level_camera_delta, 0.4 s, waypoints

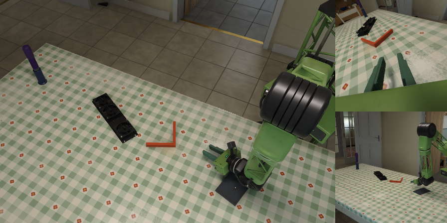R 168 1043 629, -65 36 67, 72 2 69, 31. Base. Camera 1084, 0 78 63, 100 0 0

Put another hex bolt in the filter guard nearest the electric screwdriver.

R500500501 B545405640
